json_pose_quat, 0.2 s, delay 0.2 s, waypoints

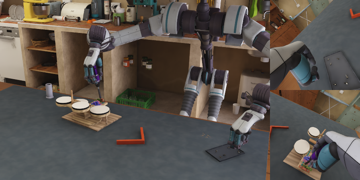R 650 -426 970, -14 14 -98, 98 -11 -15, 25, tips 23 36 153, 33 81 154, 10 82 153. L 781 362 830, 0 0 -100, -91 42 0, 0, tips 24 -44 134, 27 -72 136, 9 -54 93. Base. Camera 2017 473 1547, -84 -41 -37, -44 90 0
{"right": {"position": [0.650, -0.426, 0.970], "rotation": [0.097, -0.745, -0.659, 0.006], "gripper": 0.025, "thumb": [0.023, 0.036, 0.153], "index": [0.033, 0.081, 0.154], "middle": [0.010, 0.082, 0.153]}, "left": {"position": [0.781, 0.362, 0.830], "rotation": [0.000, 0.536, -0.844, 0.000], "gripper": 0.000, "thumb": [0.024, -0.044, 0.134], "index": [0.027, -0.072, 0.136], "middle": [0.009, -0.054, 0.093]}, "base": [0.000, 0.000, 0.000]}

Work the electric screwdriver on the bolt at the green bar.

{"right": {"position": [0.651, -0.425, 0.971], "rotation": [0.108, -0.881, -0.460, 0.033], "gripper": 0.010, "thumb": [0.024, 0.063, 0.144], "index": [0.031, 0.069, 0.150], "middle": [0.009, 0.068, 0.148]}, "left": {"rotation": [-0.002, 0.531, -0.847, 0.002], "middle": [0.008, -0.055, 0.092]}}
